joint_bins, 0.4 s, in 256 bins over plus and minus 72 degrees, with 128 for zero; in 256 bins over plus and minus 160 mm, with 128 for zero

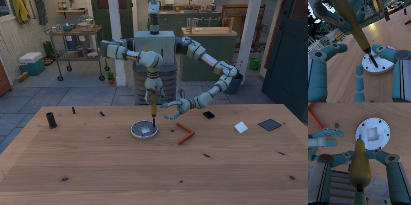R joints 104 10 -101 79 -106 103 -40, 535 -8 957, -1 0 -100, -26 -97 0, 22, tips 0 -19 145, 18 10 144, -16 9 145. L joints 62 49 -93 100 -144 -28 -48, 525 55 896, 35 -94 0, -94 -35 0, 58, tips 0 37 147, 32 -19 147, -32 -19 147. Torso joints 304. Base. Camera 1535 1 1545, -86 -1 -51, 0 100 -1

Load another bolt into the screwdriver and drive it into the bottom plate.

127 128 128 128 128 127 128 13 128 128 128 128 128 128 128 128 128 128 128 128 128 128 128 128 104 128 128 128 128 128 128 128 128 128 128 128 128 128
